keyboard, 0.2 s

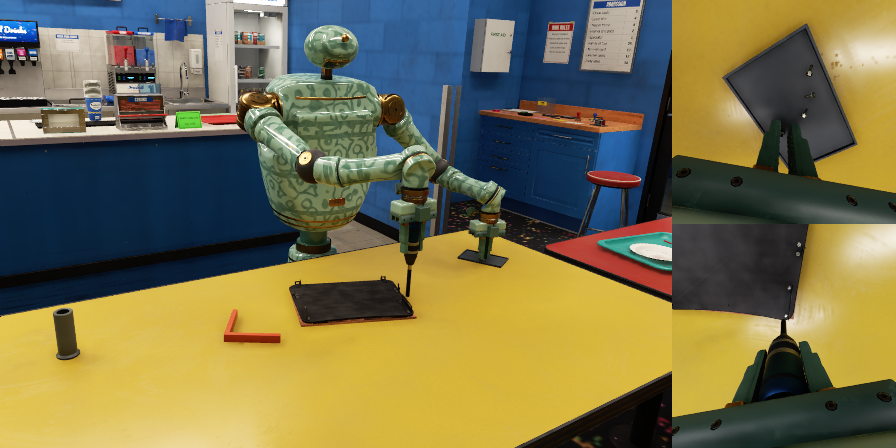R 204 464 1300, 2 100 -2, 85 0 52, 36. L 517 639 1730, 0 100 0, 96 0 28, 11. Base. Camera 661, 1 30 95, 100 -3 0

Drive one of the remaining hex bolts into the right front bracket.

R> x36 L> d1 f4
